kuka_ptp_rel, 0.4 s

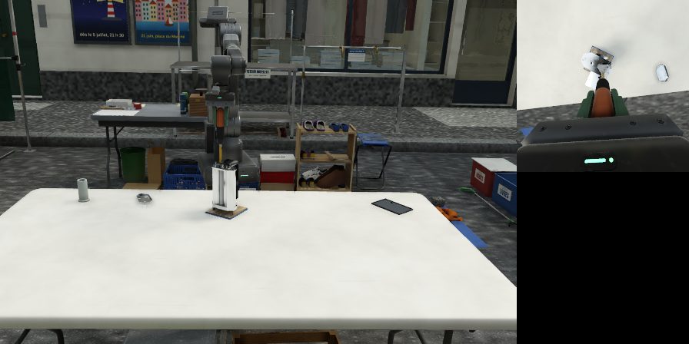R joints 6 18 81 0 82 9, 480 -114 1127, -1 0 -100, -27 -96 0, 30. Torso joints 445. Base. Camera 2268 -432 1518, -92 25 -31, 25 97 2

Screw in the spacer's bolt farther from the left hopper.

PTP_REL {A1 0.01, A2 -0.19, A3 -0.26, A4 0.00, A5 0.45, A6 -0.01}
GRIP(0.5)
